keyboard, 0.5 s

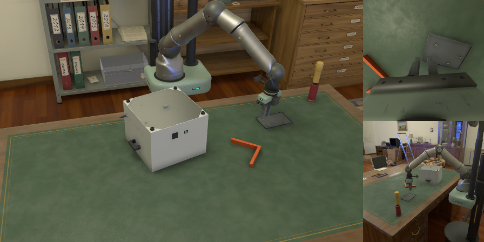R 399 1001 1505, -5 100 6, 75 0 66, 20. Base. Camera 1065, 1 57 82, 100 -2 0

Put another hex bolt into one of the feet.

> d17 f14 w7 q8
